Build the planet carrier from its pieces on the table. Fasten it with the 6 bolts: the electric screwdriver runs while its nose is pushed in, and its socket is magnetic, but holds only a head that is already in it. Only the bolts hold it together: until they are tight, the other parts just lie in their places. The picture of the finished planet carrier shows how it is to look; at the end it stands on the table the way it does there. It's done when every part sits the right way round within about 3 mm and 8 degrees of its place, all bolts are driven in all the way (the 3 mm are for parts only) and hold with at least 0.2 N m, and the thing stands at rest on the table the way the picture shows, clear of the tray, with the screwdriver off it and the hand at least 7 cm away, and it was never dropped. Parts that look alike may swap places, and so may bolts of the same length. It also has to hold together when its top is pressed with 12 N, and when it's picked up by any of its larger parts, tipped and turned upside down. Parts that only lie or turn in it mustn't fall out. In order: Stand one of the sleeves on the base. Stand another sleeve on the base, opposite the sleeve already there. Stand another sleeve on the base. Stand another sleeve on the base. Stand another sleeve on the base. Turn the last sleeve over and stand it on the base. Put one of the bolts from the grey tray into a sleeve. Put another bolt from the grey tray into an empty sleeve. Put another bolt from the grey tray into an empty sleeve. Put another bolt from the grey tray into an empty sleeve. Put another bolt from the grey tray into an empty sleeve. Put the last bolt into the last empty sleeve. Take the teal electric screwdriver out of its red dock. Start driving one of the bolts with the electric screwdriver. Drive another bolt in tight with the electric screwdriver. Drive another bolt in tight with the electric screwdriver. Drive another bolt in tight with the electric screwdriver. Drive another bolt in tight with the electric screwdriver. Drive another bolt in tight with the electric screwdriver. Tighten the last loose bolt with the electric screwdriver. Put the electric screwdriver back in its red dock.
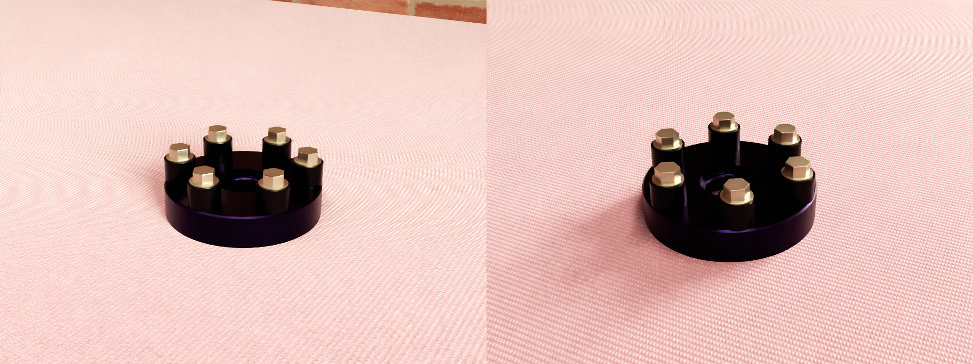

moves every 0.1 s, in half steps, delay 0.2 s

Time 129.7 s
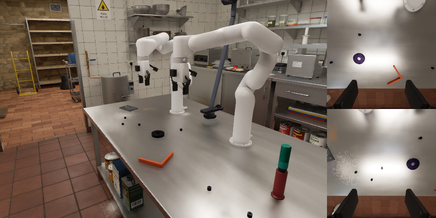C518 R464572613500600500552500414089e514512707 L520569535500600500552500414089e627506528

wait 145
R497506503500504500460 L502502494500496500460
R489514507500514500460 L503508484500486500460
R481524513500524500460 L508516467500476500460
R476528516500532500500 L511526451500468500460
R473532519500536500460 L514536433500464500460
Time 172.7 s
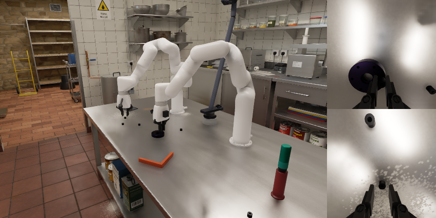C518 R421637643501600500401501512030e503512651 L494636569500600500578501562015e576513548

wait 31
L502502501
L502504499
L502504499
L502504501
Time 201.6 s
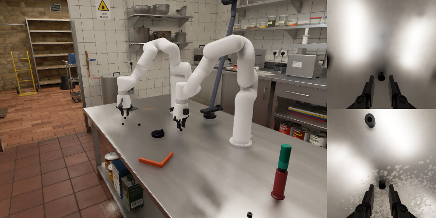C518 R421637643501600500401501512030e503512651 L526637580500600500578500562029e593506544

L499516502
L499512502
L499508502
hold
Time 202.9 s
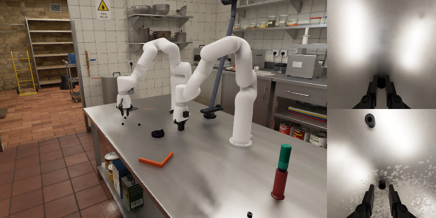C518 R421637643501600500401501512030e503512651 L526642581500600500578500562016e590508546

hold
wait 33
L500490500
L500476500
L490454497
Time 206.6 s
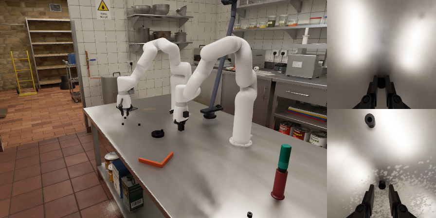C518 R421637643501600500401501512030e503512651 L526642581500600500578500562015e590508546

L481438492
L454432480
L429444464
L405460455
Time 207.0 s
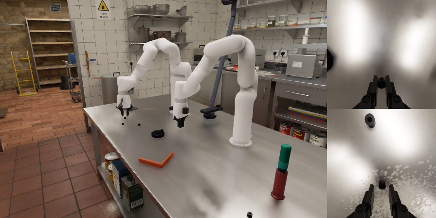C518 R421637643501600500401501512030e503512651 L524633580499600500578501562015e596506542

L397476454
L396494450
L394500449e437524523
L404514452
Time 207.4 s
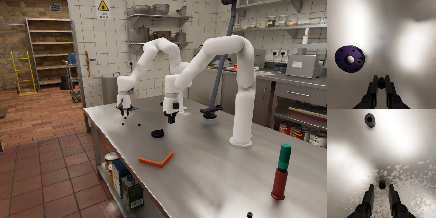C518 R422637643501600500401501512030e503512651 L507625572500600500578500562015e591507542

L410524458
L433538465
L456546478
L481544492
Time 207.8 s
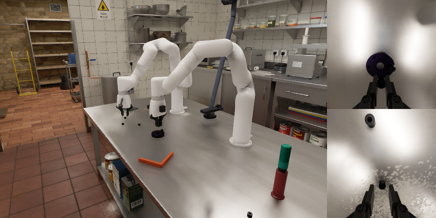C518 R421637643500600500401500512030e503512651 L487627561501600500578500562015e577513546

L492534498
L498520499
hold
hold
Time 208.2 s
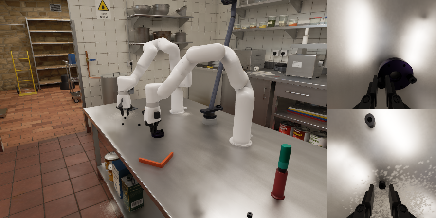C518 R421637643501600500401501512030e503512651 L481636558500600500578500563015e569518548

L502500501
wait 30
L498502499
L498504499
hold
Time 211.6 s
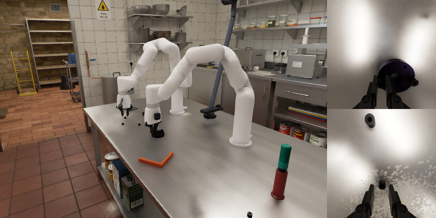C518 R421637643501600500401501512030e503512651 L481636558500600500578500562015e569518548

L499504502
hold
L500504500500500500514
hold
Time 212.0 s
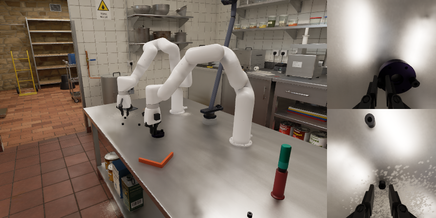C518 R421637643501600500401501512030e503512651 L481637558500600500578500563015e568518548

hold
hold
hold
hold
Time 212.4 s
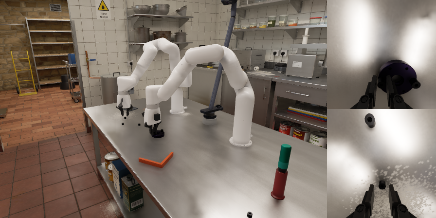C518 R421637643501600500401501512030e503512651 L481637558500600500578500563025e568518548

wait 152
L500496500
L500484500
L501470496
L509460484500498500500
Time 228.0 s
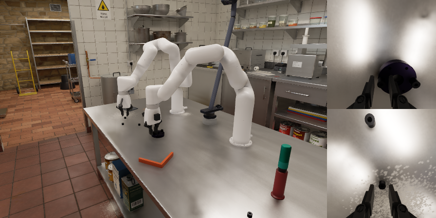C518 R421637643501600500401501512030e503512651 L481637558500600500578500563030e568518548

L521458467500496500500
L536466438500494500500
L546474418500492500500
L554482399501488498500
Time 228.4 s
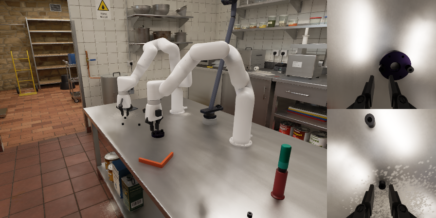C518 R421637643501600500401501512030e503512651 L484629554499600500577501564030e573514545

L554486399501484498500
L557492402501482498500
L557492400500480500500
L551494401500480500500
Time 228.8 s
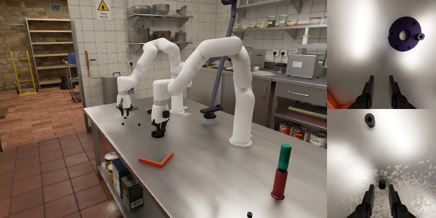C518 R421637643501600500401501512030e503512651 L497625531500600500569500572030e586508537

L552498399500478500500
L552500399500478500500
L555500395500478500500
L554498397501480498500
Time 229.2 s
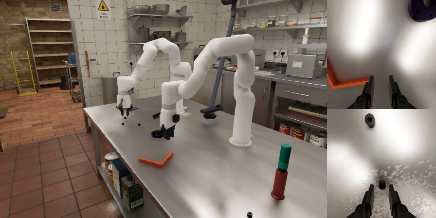C518 R422637643501600500401501512030e503512651 L506624513499600500559500581030e592506533

L554498397499480498500
L554500397498478499500
L555504402500478500500
L556504398500478500500
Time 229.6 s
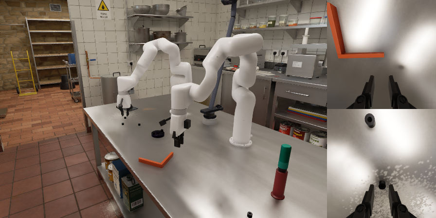C518 R421637643501600500401501512030e503512651 L518624491500600500546500589030e597505529

L552502403500480500500
L554500399500478500500
L553498401500480500500
L556498398498478499500
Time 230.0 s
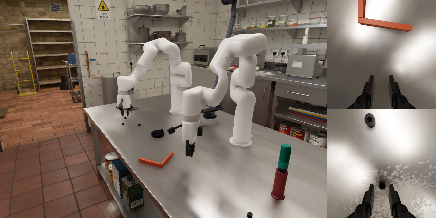C518 R421637643501600500401501512030e503512651 L530625471500600500532500595030e598505527

L556498398498478499500e471508485
L555498402500480500500
L557500400500480500500
L555502400500478500500
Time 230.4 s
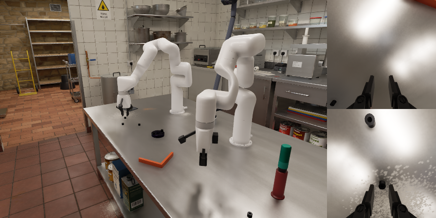C518 R421637643501600500401501512030e503512651 L543624447500600500515500599030e592507522

L553504401500478500500
L552504399498480499500
L557508396498480499500
L553512401500482500500
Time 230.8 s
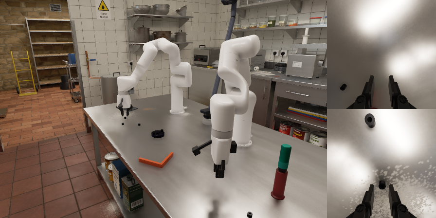C518 R421637643501600500401501512030e503512651 L553625429500600501501499600030e585510517

L554516399500484500500e465546437
L546522411500488500500
L540528422498490499500
L535534440
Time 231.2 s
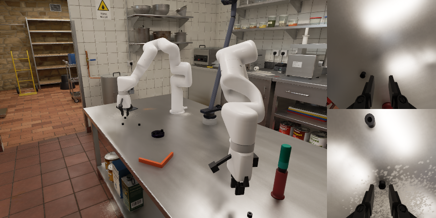C518 R421637643501600500401501512030e503512651 L565628409500600501489499599030e578518504

L520534462499498502500
L510532482499498502500
L504522493
L500512500
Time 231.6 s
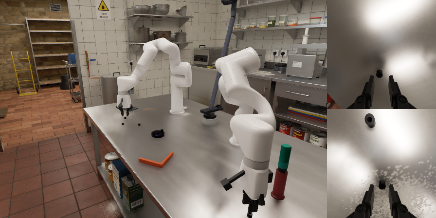C518 R421637643501600500401501512030e503512651 L571635398500600501485499599030e575527493

hold
hold
hold
hold
hold
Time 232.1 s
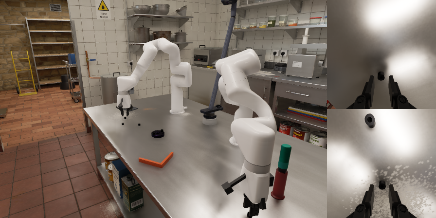C518 R421637643501600500401501512030e503512651 L571637397500600500485500599030e575528492

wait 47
L500502500
L498508499
L496514499
L498518499
L501518498
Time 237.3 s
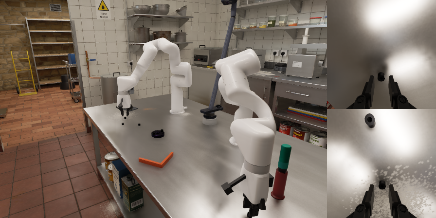C518 R421637643501600500401501512030e503512651 L571638397500600500485500599030e575529492

L504516501
L499512502
hold
L500502500
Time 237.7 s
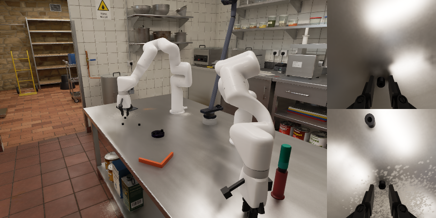C518 R421637643501600500401501512030e503512651 L571641397500600500485500599030e574530490

L500500500500500500470
hold
hold
hold
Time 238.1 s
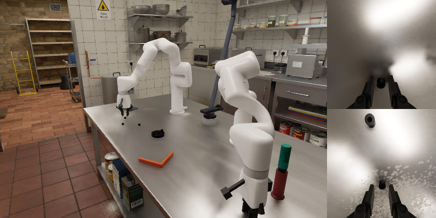C518 R421637643501600500401501512030e503512651 L571642397500600500485500599029e574531490

hold
hold
hold
hold
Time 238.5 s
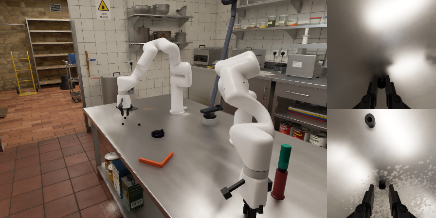C518 R421637643501600500401501512030e503512651 L571642397500600500485500599015e574531490

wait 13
L500496500
L502484501
L499466504
L490450518
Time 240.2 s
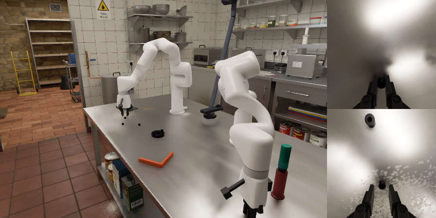C518 R421637643501600500401501512030e503512651 L571641397500600500485500599015e574530490

L479446542
L465450569e507452565
L457462587
L451474600
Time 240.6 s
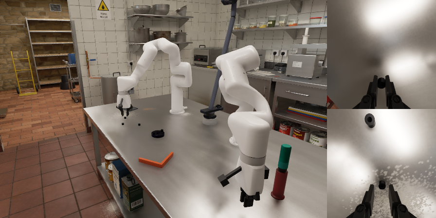C518 R421637643501600500401501512030e503512651 L568631403499600500485500599015e576525496

L450478604
L450484602
L448490601
L452494603
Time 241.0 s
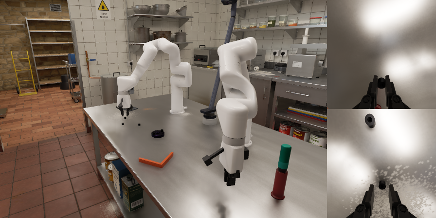C518 R421637643501600500401501512030e503512651 L558625423499600500485500599015e580514511

L450494604
L453496601
L449496606
L449498606
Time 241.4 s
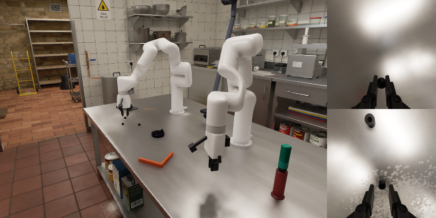C518 R421637643501600500401501512030e503512651 L548624444500600500485500599015e590508521

L454500603
L453502607
L452502603
L453502601
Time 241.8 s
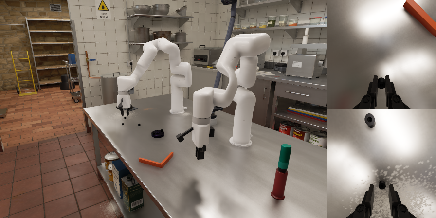C518 R421637643501600500401501512030e503512651 L537624466500600500485500599015e601505525

L454502603
L454500605
L452498604
L450500604
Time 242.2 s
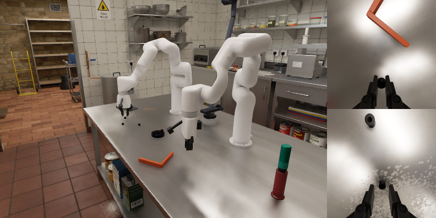C518 R421637643501600500401501512030e503512651 L526624490500600500485500599015e604504528

L450502602
L451500600
L450496602
L452498604
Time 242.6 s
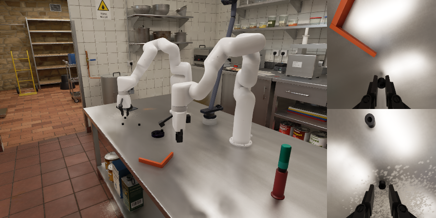C518 R421637643501600500401501512030e503512651 L515624511500600500485500599015e600505531

L449500606
L450502602
L452502604
L453504601e457514537
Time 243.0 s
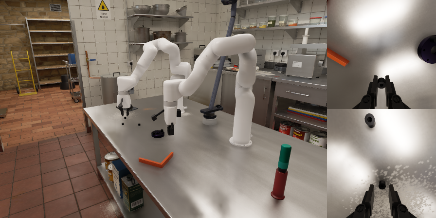C518 R421637643501600500401501512030e503512651 L506624530500600500484500599015e595505534

L453508601
L453512599
L453514594
L457520594
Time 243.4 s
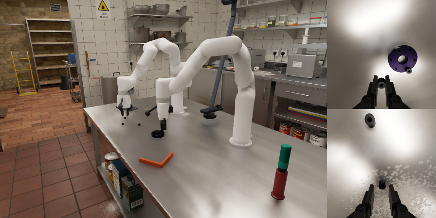C518 R421637643501600500401501512030e503512651 L496626551500600500485500599015e586508541

L465526575
L472532550
L482534532
L494532513
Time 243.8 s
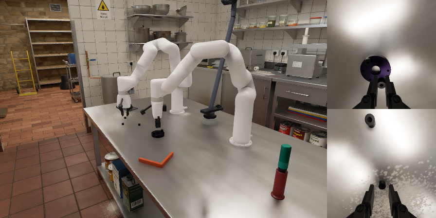C518 R421637643501600500401501512030e503512651 L487630569500600500485500599015e576514549

L499524502
L501512498
hold
hold
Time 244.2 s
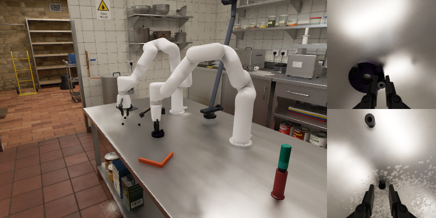C518 R421637643501600500401501512030e503512651 L485636572500600500485500599015e572517552

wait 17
L500502500
L502504501
L504506501
L504506501
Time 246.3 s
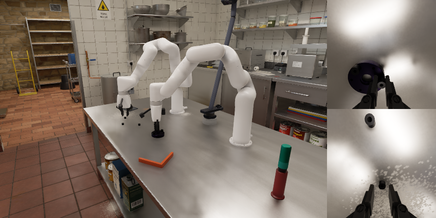C518 R421637643501600500401501512030e503512651 L486636572499600500485500599015e571517552

hold
L502504501
L500502500500500500515
hold
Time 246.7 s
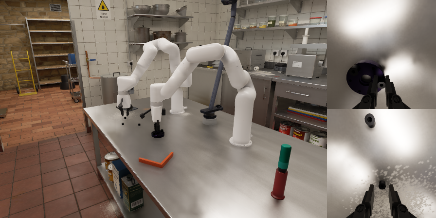C518 R421637643501600500401501512030e503512651 L486637572500600500485500599015e571517552

hold
hold
hold
hold
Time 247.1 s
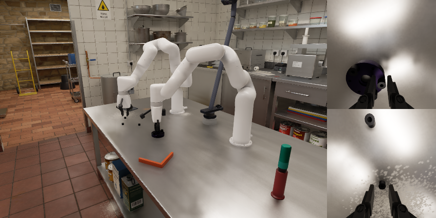C518 R421637643501600500401501512030e503512651 L486638572500600500485500599031e571517552

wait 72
L500498500
R499506498 L500488500
R497514497 L501474498500500500526
R499520498 L504460487
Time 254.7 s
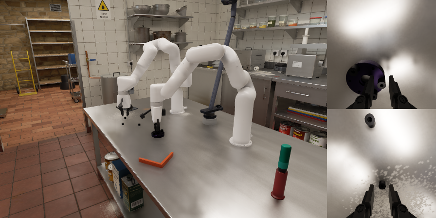C518 R421637643501600500401501512030e503512651 L486638572500600500485500599030e571517552

R498518499 L511452472500498500500
R498514499 L517448444500496500500
R500512500500500500470 L522450421500496500500
L528458402500494500500
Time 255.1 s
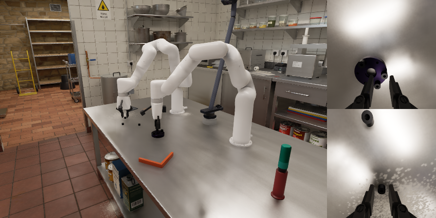C518 R421640642501600500401501512030e501513648 L487630569499600500484500599037e576514550

R500502500 L531464397501492498500
L531470397501490498500
L530472394501490498500
L529472390500488500500
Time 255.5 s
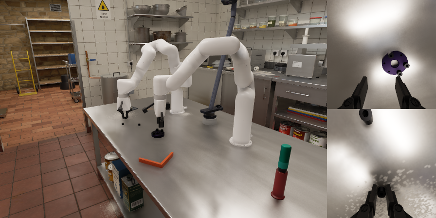C518 R421642642501600500401501512016e500514647 L493621551499600500480499598056e585508541

L530476394498488499500
L532478393498488499500
L532478393501488498500
L531478390501488498500
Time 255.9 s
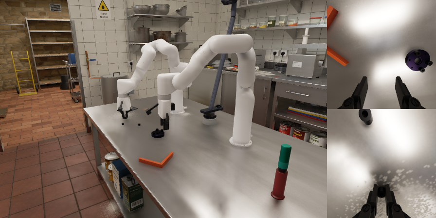C518 R421642642501600500401501512015e500514647 L500616529499600500472499596056e594506535

L532480395500490500500
L532480393498488499500
L533478391500488500500
L530476394500490500500
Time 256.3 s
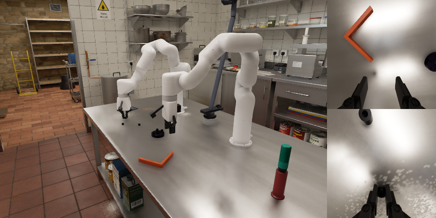C518 R421642642501600500401501512015e500514647 L507611506499600500465499594056e600505531

L532474388500488500500
L530476394499488498500
L533478391499488498500
L532476393500490500500
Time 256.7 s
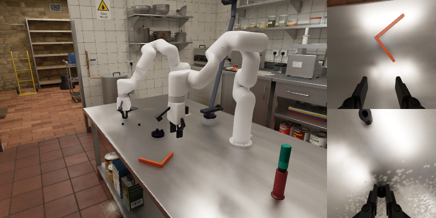C518 R421642642501600500401501512015e500514647 L514606484499600500457499590056e602505528

L537476392500488500500
L538476396500488500500
L541478400500488500500
L549474400500488500500e472508489
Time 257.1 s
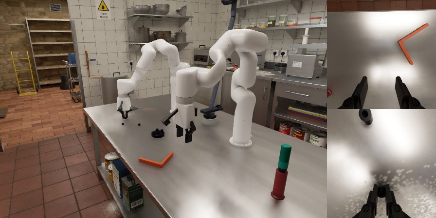C518 R421642642501600500401501512015e500514647 L521601461499600500449499586056e598505526

L556474404498488499500
L562476412498490499500
L570478413500488500500
L580478422500488500500
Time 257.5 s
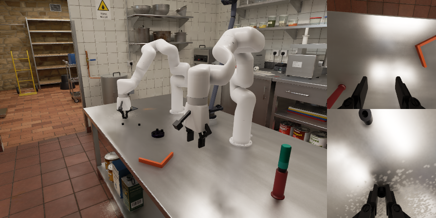C518 R421642642501600500401501512015e500514647 L531596441500600500442500582056e593507524

L583478433500488500500
L595478441500488500500
L600478453500488500500
L604478467500488500500
